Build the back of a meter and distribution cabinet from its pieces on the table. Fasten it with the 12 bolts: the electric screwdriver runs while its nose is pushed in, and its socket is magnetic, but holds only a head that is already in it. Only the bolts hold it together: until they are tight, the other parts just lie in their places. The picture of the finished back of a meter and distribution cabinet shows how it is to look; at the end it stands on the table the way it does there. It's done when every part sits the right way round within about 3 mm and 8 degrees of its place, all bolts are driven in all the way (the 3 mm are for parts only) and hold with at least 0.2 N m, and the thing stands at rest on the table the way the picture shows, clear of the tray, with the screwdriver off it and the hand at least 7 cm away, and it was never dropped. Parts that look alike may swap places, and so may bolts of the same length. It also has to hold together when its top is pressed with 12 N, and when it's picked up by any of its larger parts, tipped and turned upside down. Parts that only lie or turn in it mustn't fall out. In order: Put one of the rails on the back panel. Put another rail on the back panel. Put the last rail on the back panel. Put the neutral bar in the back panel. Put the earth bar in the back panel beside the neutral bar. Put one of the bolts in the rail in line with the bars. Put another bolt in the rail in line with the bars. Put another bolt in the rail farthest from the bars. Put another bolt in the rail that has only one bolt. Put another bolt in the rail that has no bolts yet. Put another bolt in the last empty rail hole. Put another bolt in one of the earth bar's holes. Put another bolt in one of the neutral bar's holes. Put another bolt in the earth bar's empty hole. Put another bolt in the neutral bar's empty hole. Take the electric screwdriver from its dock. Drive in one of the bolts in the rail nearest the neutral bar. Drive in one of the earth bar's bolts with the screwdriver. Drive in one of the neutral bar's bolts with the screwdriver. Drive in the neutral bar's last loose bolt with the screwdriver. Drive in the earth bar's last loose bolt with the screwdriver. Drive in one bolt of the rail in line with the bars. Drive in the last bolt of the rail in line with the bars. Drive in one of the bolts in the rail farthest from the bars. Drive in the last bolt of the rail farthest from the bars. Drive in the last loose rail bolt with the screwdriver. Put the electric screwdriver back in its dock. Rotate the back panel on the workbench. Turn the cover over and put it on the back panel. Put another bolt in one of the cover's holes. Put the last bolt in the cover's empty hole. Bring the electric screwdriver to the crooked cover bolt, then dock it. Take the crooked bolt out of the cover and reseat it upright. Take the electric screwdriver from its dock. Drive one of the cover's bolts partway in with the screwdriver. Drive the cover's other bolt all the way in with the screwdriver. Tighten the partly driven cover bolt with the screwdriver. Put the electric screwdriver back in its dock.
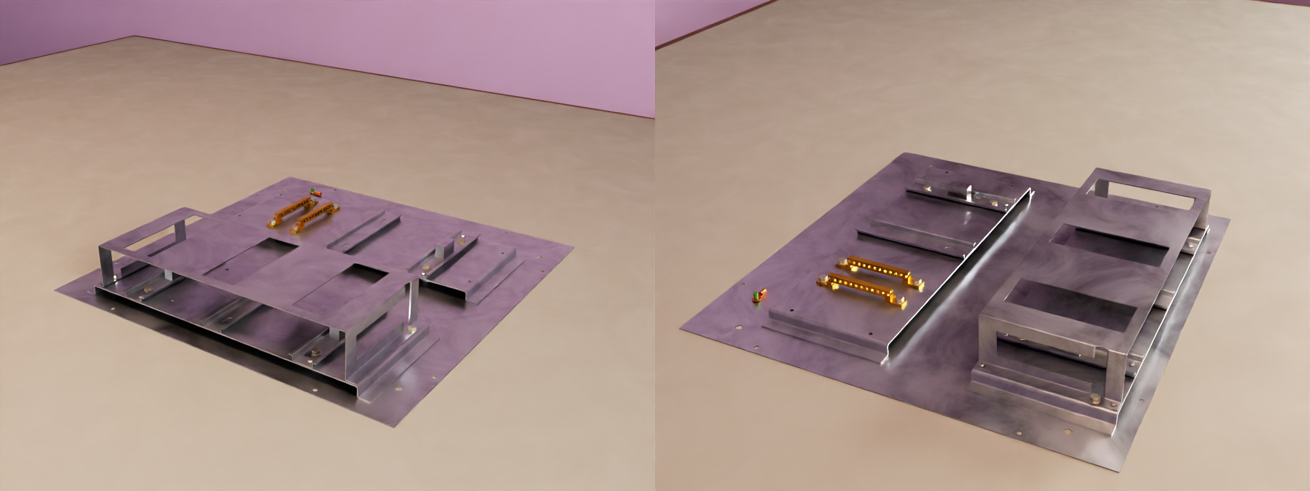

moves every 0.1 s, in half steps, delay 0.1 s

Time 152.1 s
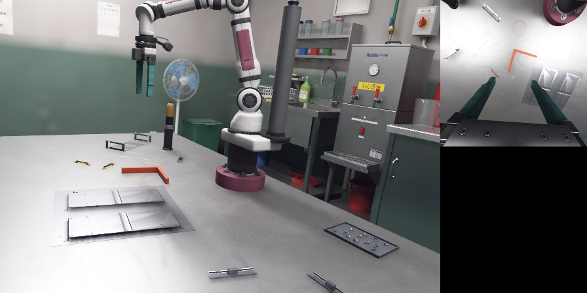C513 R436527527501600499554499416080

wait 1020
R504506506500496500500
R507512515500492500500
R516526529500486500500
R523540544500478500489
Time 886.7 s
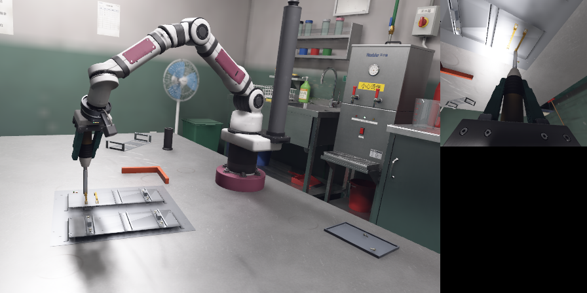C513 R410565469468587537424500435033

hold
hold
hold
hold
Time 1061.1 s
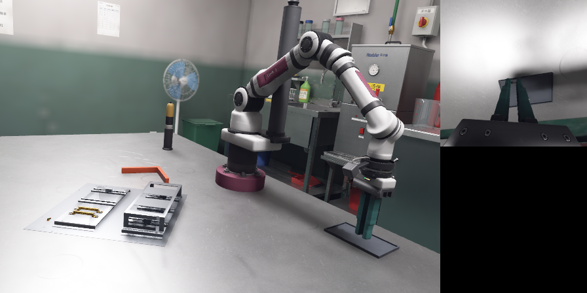C513 R588584427500600500470500596011

R426492501502576500500
R424498502502578502500
R421504504502578502500
R422506502502576502500
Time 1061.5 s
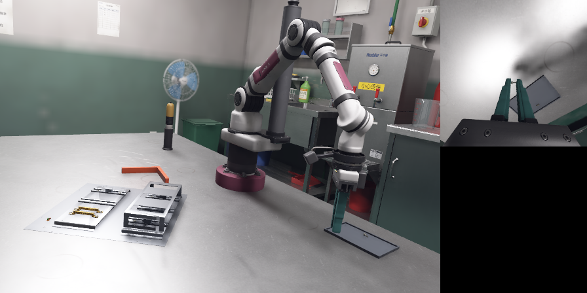C513 R574583426501600500520499598011

R420510502500576502500
R417518504500578502500
R419524504500576500500
R430526503500568500500
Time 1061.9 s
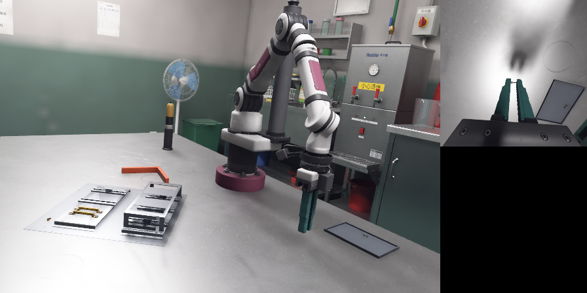C513 R554586426501600500575499566011

R444528502502556502500
R462526499502538502500
R478524498500520502500
R490518499500508502500
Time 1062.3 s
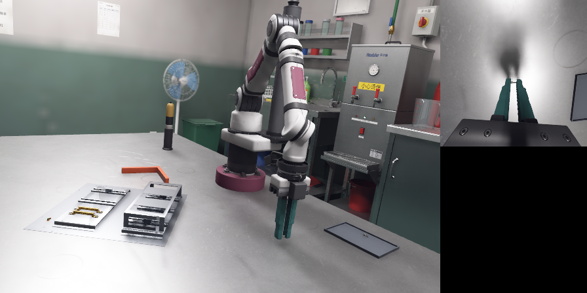C513 R543592426501600501594499535011

R498512502500502500500
R502506502
R502504500
hold
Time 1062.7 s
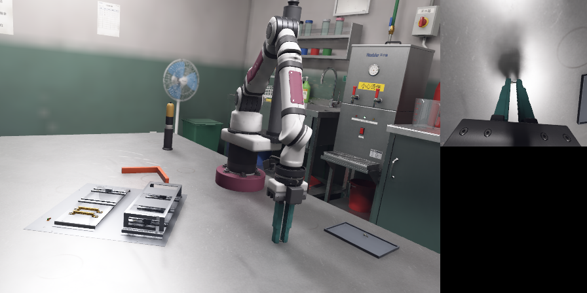C513 R543594426501600501594499533011

hold
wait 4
R500502500500500500508
hold
hold
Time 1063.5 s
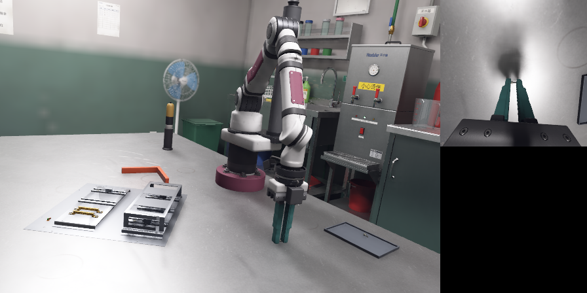C513 R543594426500600501594499533011

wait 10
R500500500
hold
R500496500
R500488500
R500484500502504498500
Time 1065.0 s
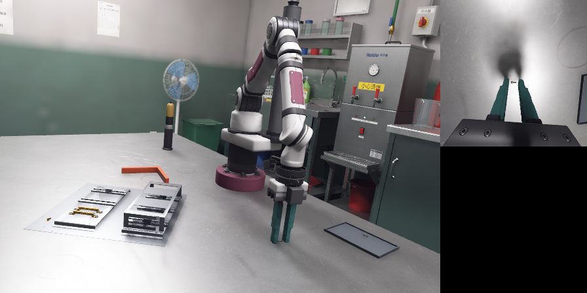C513 R543594426500600501594499533019

R498482502510512497500
R494480504519520493500
R492480503527532486500
R490482503535540483503
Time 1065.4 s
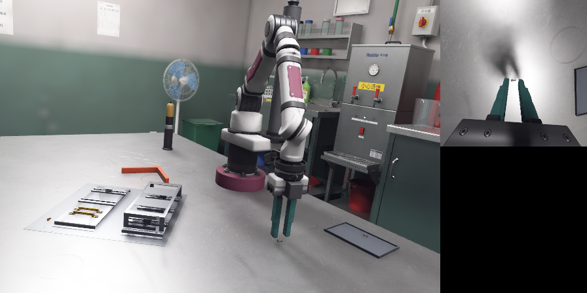C513 R542590426503600506596496527019

R490482501540546481500
R492484501542548481495
R492488501544550479495
R492492499544550479500
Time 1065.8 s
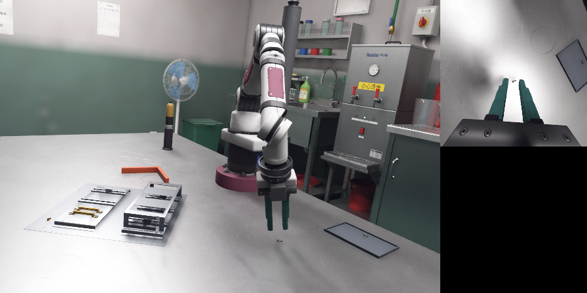C513 R540586427523592531597479488022

R492496499544550479495
R490500497544550479500
R490502497544550479500
R492504497544552479497
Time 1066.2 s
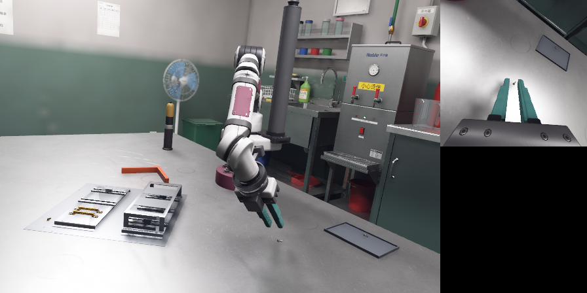C513 R537585427551574544581477446013

R492508495544552479500
R493512491542548479500
R495516492535542483500
R498518494529534486500
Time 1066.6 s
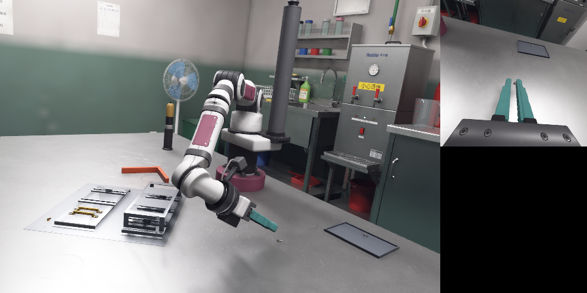C513 R536586426577549540551490415010

R502516496519524491500
R504512498510514497500
R504506502
R504504502
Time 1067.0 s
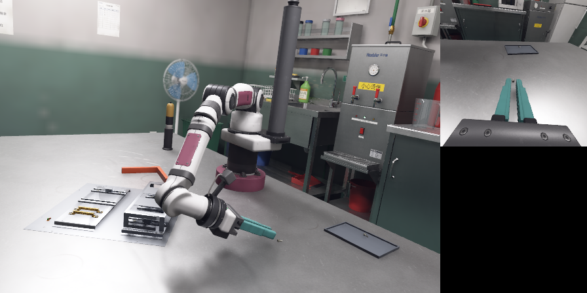C513 R536589425587538532534501406010

hold
hold
hold
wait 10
R502500502
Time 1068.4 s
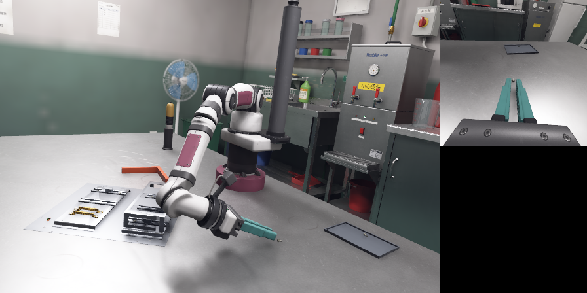C513 R536590425587537531533502406010

R506504502500500498500
R510506503
R512510505
R514512505
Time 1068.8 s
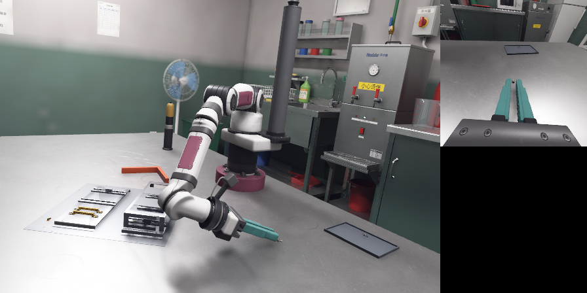C513 R537591426588537531533501406010

R516512505
R514508505
R508504503
R504502500
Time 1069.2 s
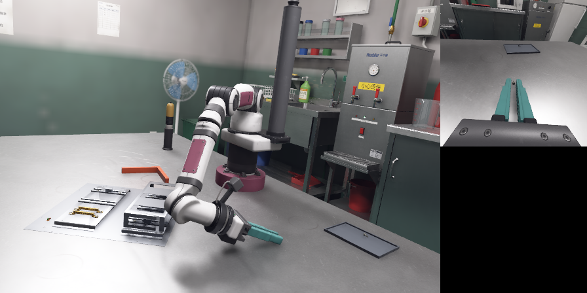C513 R541593427588537532533501406010

hold
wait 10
R500498500
hold
hold
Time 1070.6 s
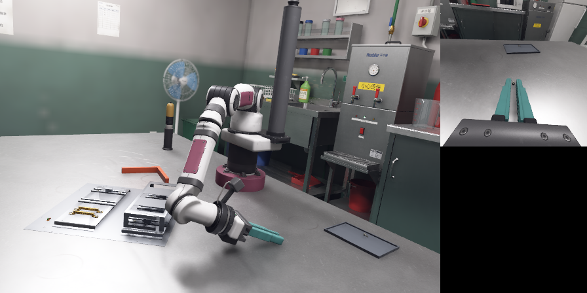C513 R541593427588537531533501406010

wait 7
R500500500500500500490
hold
hold
hold
hold
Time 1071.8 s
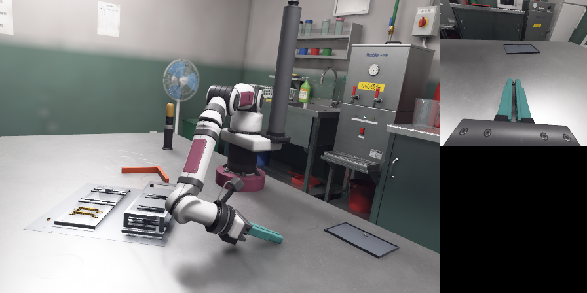C513 R541593427588537531533501406005

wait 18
R500496500
R498492500
R496482500
R492472501496500500500
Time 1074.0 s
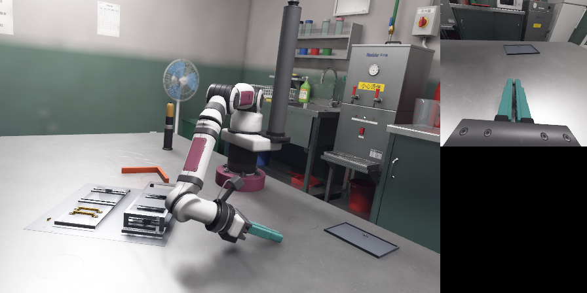C513 R541592427588537531533501406005

R481464507488498501500
R467460516478498504500
R454458531465496507500
R441456544455492511500
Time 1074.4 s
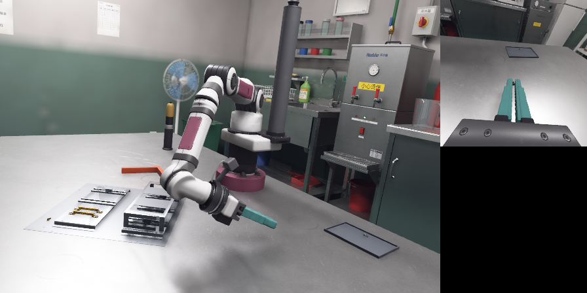C513 R537585429587541527533493406005

R428462553449488516500
R422470556444484520500
R419474558444482524500
R420474556448480526500
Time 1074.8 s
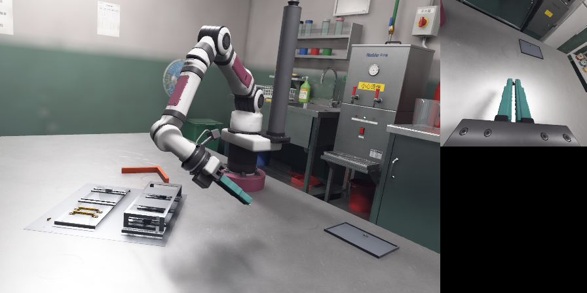C513 R522577438580558512540462417005

R420480554452478529500
R416486554455478533500
R416490554459476537500
R417494558463474539500
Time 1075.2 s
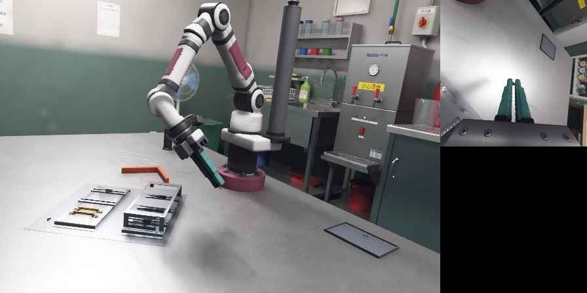C513 R502571451563578494563444446005

R419500560469472540500
R417504564473472542500
R413506564479472545500
R411508564482470547500
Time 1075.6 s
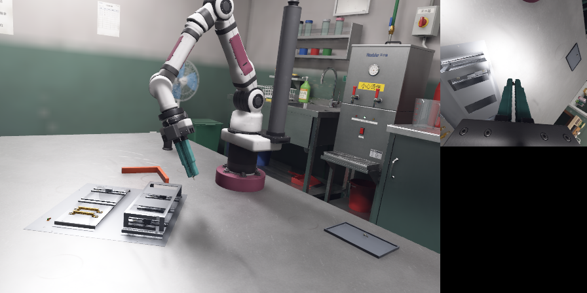C513 R487571462543589484583454470005

R411516564488468547500
R411524562495470546500
R424532553497476540500
R443536542500480532500
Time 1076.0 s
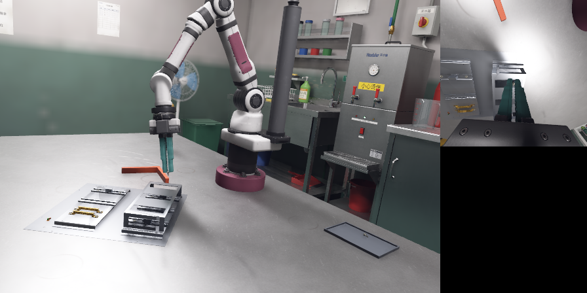C513 R466575477514597480599485497005

R464540525502486522500
R481540509501494512500
R492534499502498506500
R498526496
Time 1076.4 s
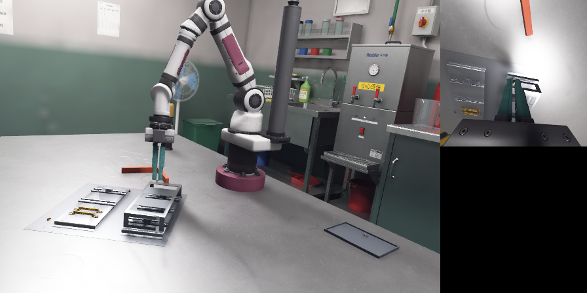C513 R460583482503598480600498505005

R500516496
R500508496
R500504498
hold
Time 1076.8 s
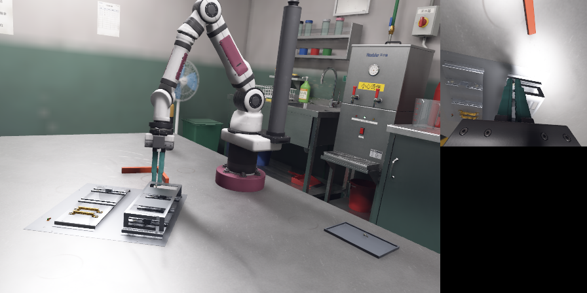C513 R460586481502598481600499505005

hold
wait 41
R498502498
R498506496498500500500
R498508496
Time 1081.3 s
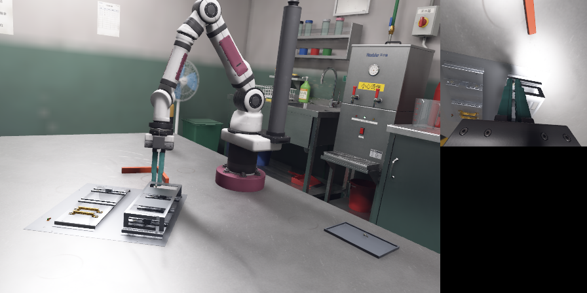C513 R460587481502598481600499505005

R498508498
R498508498
R500508498
hold
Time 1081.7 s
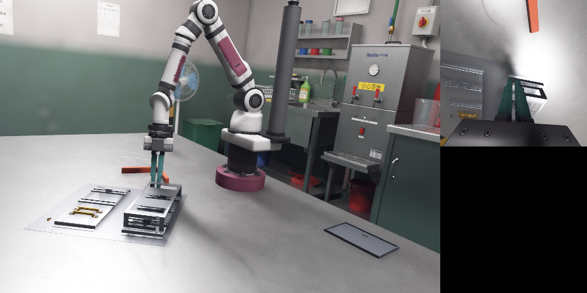C513 R459588480502598480600499505005

R500502500
hold
hold
hold
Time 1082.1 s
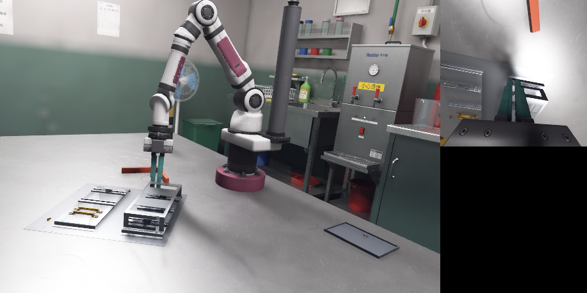C513 R459589480502598480600499505005

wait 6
R500502502
R502504502
R502504500
R500504498
hold
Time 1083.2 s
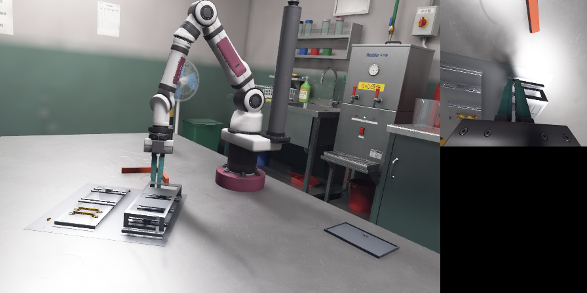C513 R460590480502598480600499505005

R500502500
hold
R502502502
hold
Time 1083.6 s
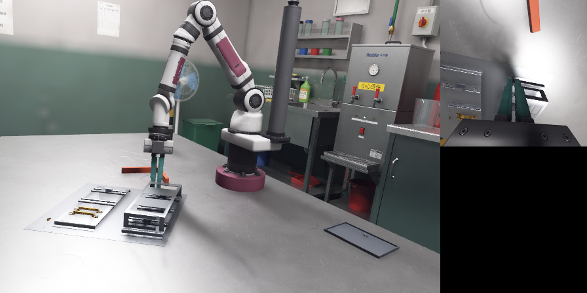C513 R459590480502598480600499505005

R500502502
hold
hold
R500502500
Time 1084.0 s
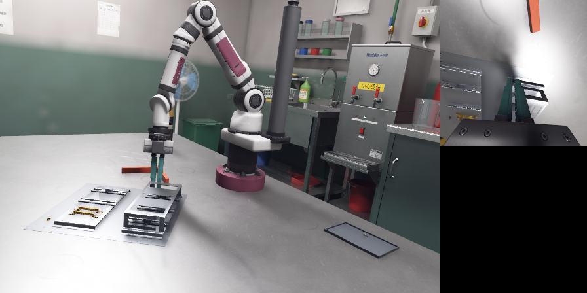C513 R459590480502598479600499505005

hold
hold
hold
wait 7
R500502500500500500509
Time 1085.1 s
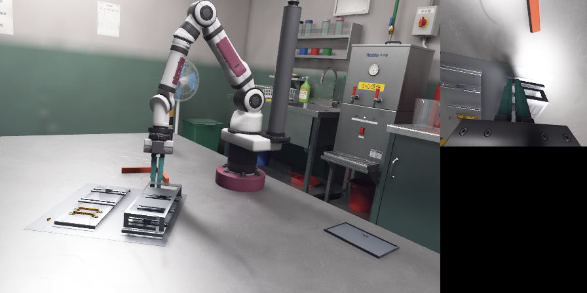C513 R459590480502598479600499505005

R500500500
hold
hold
hold
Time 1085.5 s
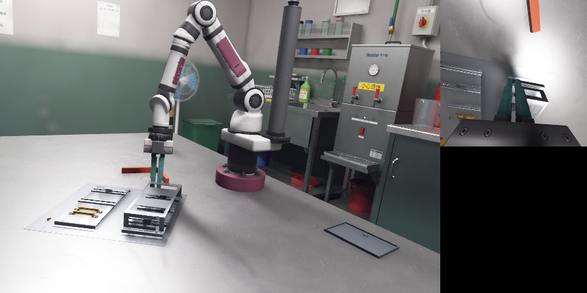C513 R459590480502598479600499505006

R500500500500500500509
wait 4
R500500500500500500514
R500500500500500500507
R500500500500500500497
hold
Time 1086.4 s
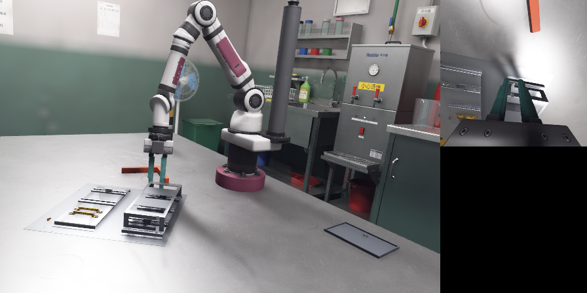C513 R459590480502598479600499505015

hold
R500500500500500500497
hold
hold
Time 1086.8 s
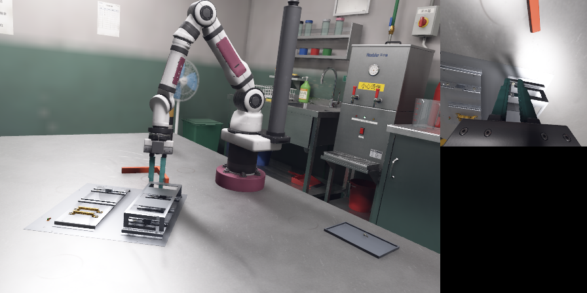C513 R459590480502598479600499505013

hold
hold
hold
hold
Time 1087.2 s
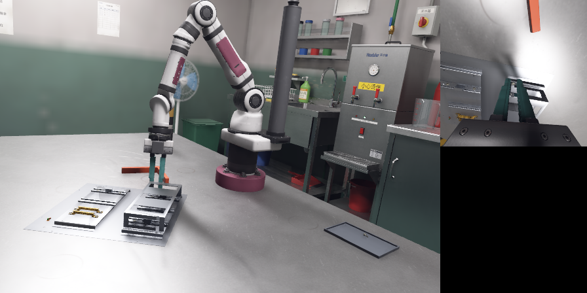C513 R459590480502598479600499505013

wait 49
R500498500
R500492500
R500484502
R500474506
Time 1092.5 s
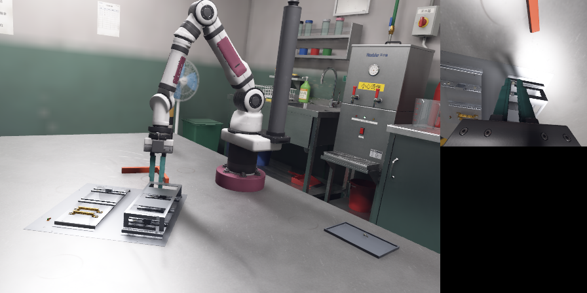C513 R459589480502598480600499505013

R502464504500502500500
R507456490500508500500
R512454475500516500500
R519462455500526498500
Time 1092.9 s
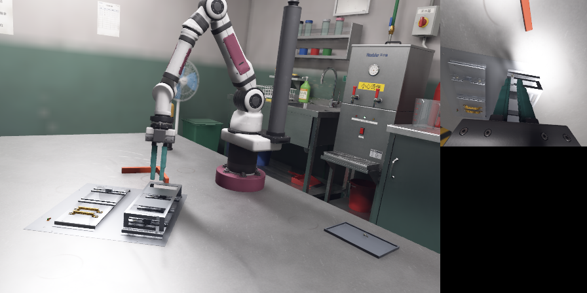C513 R460580479501598480600499501013

R527470440498532498500
R531476434498536498500
R535480434498536498500
R535486438498536498500
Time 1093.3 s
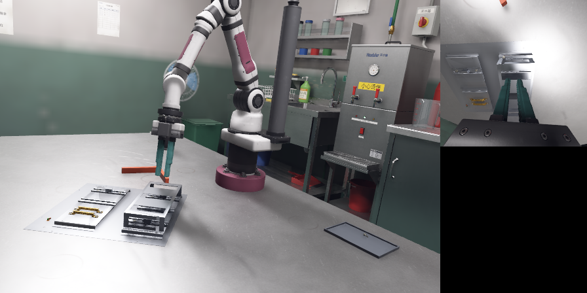C513 R466574467496598481597499476013

R534490442498534498500
R538488445498534498500
R542488447498534498503
R546488447496532498500
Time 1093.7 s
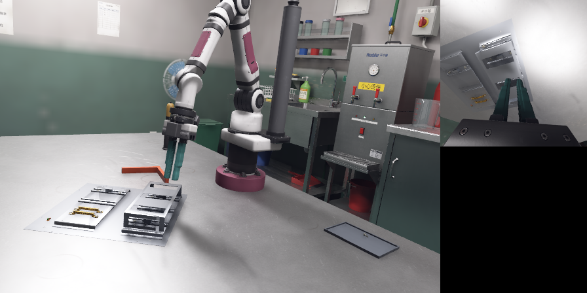C513 R473572455491598483587499451013

R548488447496534498500
R556492448498536496497
R564498449498536496500
R570502453498538496500
